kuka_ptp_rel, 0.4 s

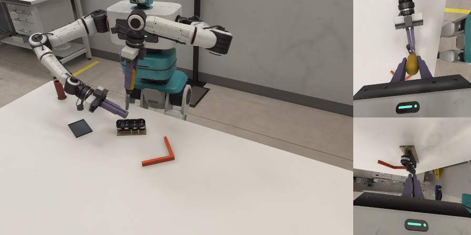R joints 78 45 -105 104 -32 27 95, 406 27 90, -5 90 -44, -100 -5 0, 4. L joints 100 35 -77 107 -74 93 -11, 408 73 257, 2 -22 -97, -100 -6 -1, 36. Torso joints 308. Base. Camera 1291 560 799, -77 -25 -59, -30 95 -2

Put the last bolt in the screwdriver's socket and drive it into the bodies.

R: PTP_REL {A1 24.61, A2 -4.63, A3 -19.24, A4 5.83, A5 -10.53, A6 -1.55, A7 22.27}
R: GRIP(0.0)
L: PTP_REL {A1 -4.65, A2 7.15, A3 3.22, A4 4.15, A5 1.40, A6 -8.25, A7 -3.17}
L: GRIP(0.0)
SET_torso({t1 5.3})
